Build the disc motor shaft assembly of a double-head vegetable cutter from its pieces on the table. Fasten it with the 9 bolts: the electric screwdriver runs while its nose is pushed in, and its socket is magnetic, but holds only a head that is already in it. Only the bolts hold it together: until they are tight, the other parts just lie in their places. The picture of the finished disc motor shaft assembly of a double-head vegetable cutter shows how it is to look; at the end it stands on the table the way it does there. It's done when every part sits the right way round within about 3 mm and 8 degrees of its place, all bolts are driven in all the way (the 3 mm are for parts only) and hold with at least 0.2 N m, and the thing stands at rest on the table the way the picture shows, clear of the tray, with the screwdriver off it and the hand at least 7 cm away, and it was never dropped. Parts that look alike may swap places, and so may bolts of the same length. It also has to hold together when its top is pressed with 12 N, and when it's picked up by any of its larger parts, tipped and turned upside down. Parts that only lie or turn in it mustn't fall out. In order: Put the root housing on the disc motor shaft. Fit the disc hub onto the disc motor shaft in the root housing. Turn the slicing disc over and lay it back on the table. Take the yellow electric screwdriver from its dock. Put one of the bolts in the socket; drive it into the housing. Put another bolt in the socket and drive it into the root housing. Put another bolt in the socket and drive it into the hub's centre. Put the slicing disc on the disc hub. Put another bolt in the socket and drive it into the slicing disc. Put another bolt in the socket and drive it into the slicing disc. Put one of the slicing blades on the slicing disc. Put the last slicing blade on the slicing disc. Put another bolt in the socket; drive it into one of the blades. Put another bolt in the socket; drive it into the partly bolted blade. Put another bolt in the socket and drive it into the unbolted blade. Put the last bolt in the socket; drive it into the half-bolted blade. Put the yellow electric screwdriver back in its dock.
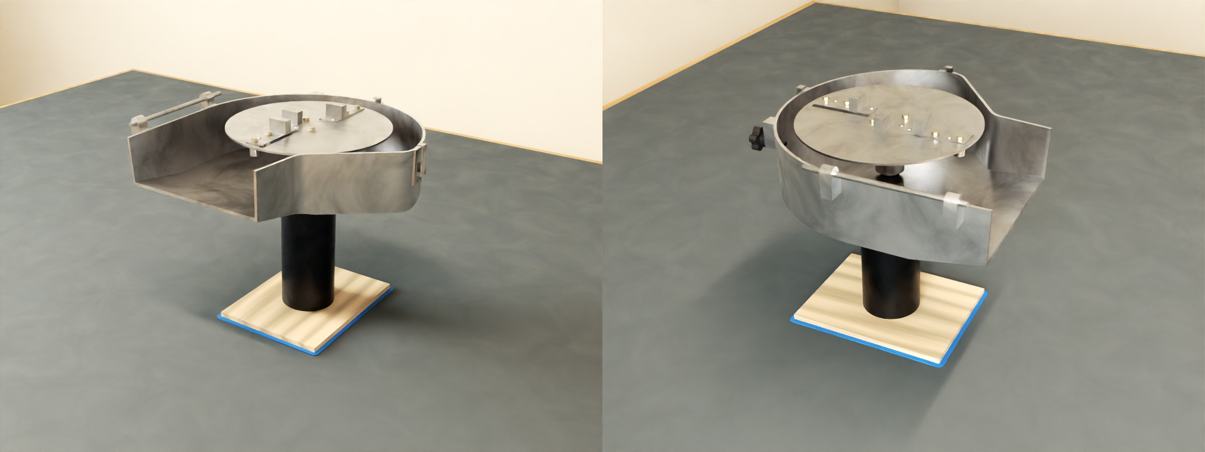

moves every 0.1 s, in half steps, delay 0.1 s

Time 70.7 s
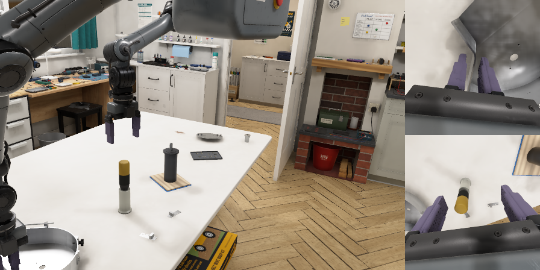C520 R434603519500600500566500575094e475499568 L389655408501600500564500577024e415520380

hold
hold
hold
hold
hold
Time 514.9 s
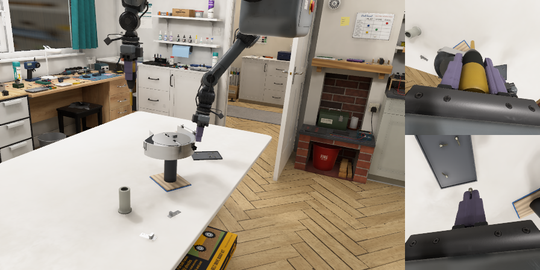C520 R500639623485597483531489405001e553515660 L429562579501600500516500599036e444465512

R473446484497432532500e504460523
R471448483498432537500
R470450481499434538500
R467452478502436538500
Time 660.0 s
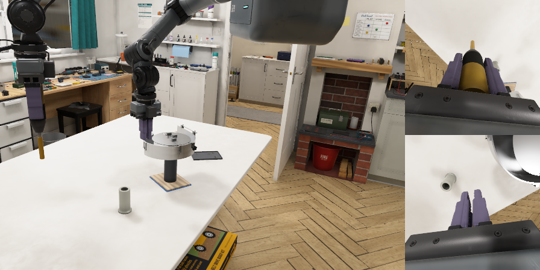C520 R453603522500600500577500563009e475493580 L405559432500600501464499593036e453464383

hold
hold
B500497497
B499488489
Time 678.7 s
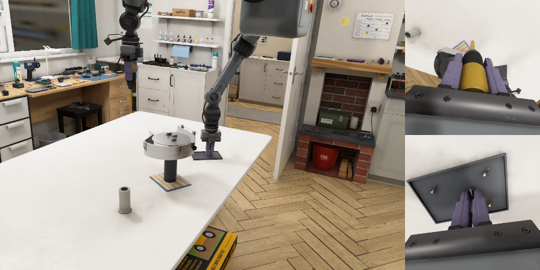C520 R515662633500600500599500516009e548527650 L429562579500600500516500599036e446466513

hold
R500502500
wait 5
R500500500
R500498500
hold
hold
hold
hold
R500500500500500500497
hold
hold
hold
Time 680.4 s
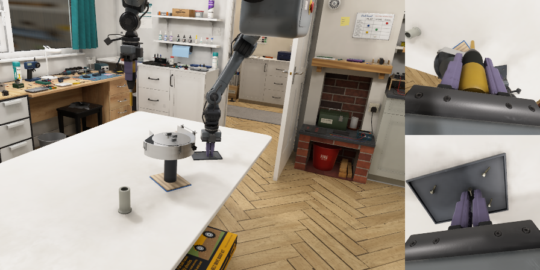C520 R515662633500600500599500516009e548527650 L429562579500600500516500599036e446466513

hold
R499500501500500500497
hold
hold
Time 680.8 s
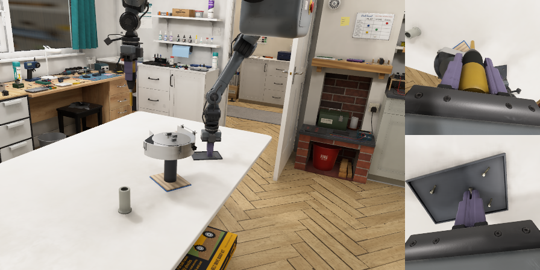C520 R515662633500600500599500516001e548527650 L429562579500600500516500599036e446466513

hold
R500502500
R500506500500500500508
hold
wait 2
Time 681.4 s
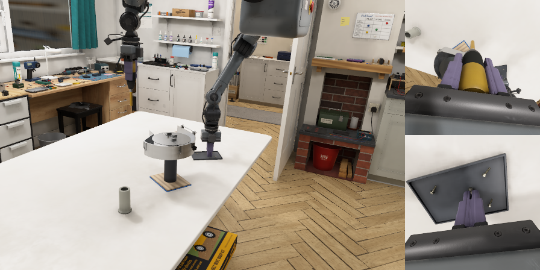C520 R515662633500600500599500516001e548527650 L429562579500600500516500599036e446466513

hold
R500506500500500500508
hold
hold
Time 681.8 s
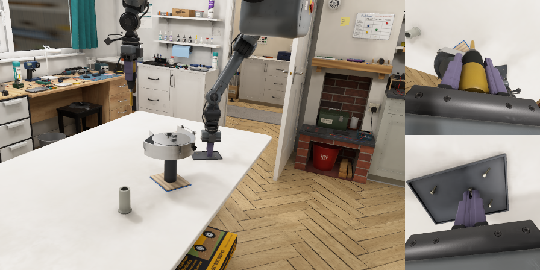C520 R515663633500600500599500516002e548527650 L429562579500600500516500599036e446466513

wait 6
R500506500500500500492
R500500500
R500492500
R496476498499498501500
R490460495496492504500e503470527
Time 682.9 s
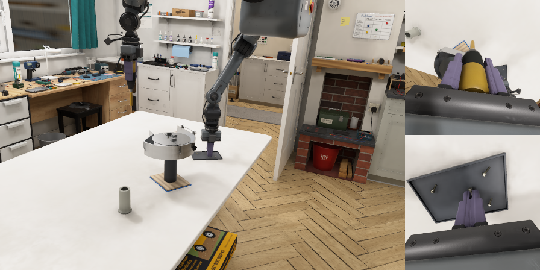C520 R515661633499600500599501516002e548527651 L429562579500600500516500599036e446466513

R481448490492482509500
R470436484488470513500
R460428477485460519500
R452424470480452526500
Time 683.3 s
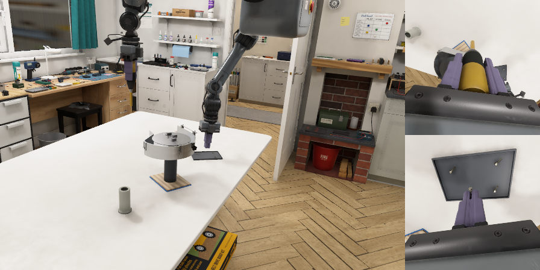C520 R510649630492599492594510533001e550518658 L429562579500600500516500599036e446466513

R447424467480446531500
R444424467483446534500
R441422467484448536500
R441422467487448539500e506462519
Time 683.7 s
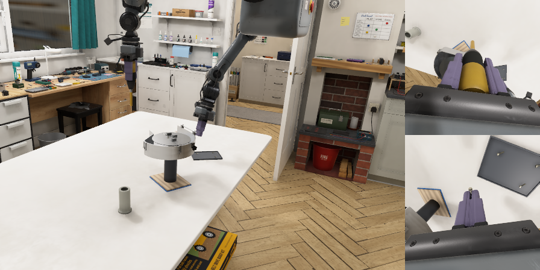C520 R497631623476593472568537563001e554508665 L429562579500600500516500599036e446466513

R441424467489450542500
R440426466490452546500
R441432464492454548500
R438436464494458551500
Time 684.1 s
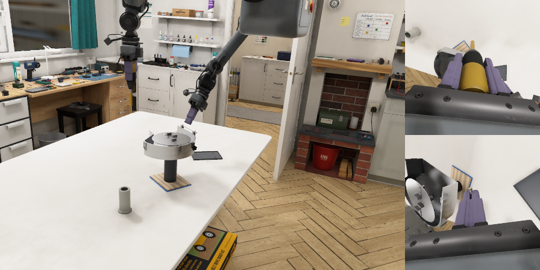C520 R484614615461579453524558578001e555501669 L429562579500600500516500599036e446466513

R431446462496460552500
R427458461497462554500
R422470457500466557500
R418480453502470560500
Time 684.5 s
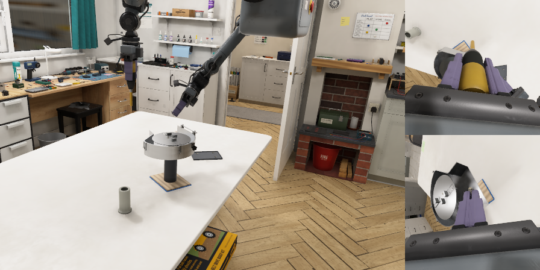C520 R468603606450560437475559576001e552502667 L429562579500600500516500599036e446466513

R415486453504472561500e446546457
R415488453504476561500
R416488454505480560500
R418490453505484560500
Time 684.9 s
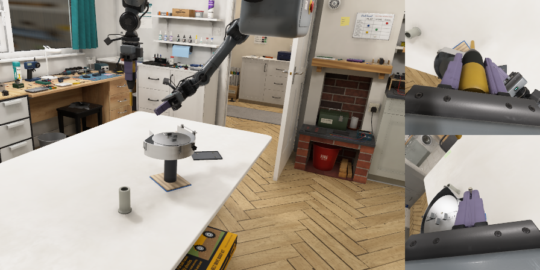C520 R449599595442536427436536568001e540512658 L429562579500600500516500599036e446466513

R423492453506488554500
R430494452505492544500
R443496460502496533500
R455500465502498520500
